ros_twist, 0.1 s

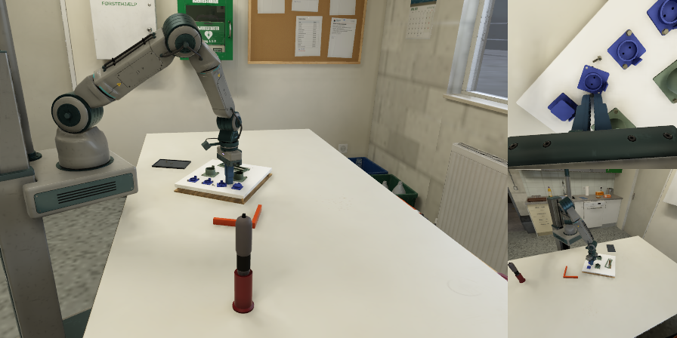R 513 -131 48, 0 0 -100, 16 99 0, 5. Base. Camera -253 -1186 569, 60 72 -34, 77 -64 2

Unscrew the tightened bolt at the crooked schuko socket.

twist: {linear: {x: -0.001, y: 0.007, z: 0.005}, angular: {x: 0.03, y: 0.01, z: 1.08}}
gripper: {position: 0.006}
cmd_vel: {linear: {x: 0.000, y: 0.000}, angular: {z: 0.00}}
